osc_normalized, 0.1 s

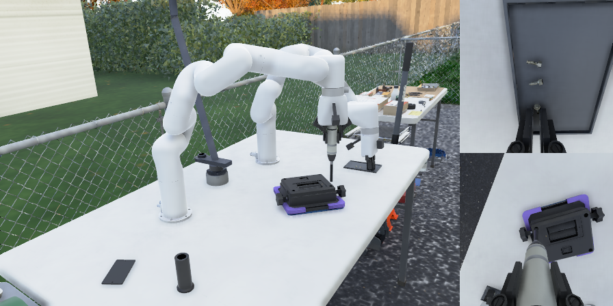R 521 40 268, 0 0 -100, -87 -49 0, 34. L 544 432 29, 8 1 -100, -1 100 1, 8. Camera 1039 -1213 677, -59 74 -32, 80 60 -7

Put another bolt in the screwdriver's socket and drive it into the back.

[0.001, -0.004, 0.016, 0.000, 0.000, 0.000, 1.00, 0.000, 0.000, 0.000, 0.000, 0.000, 0.000, 0.80]
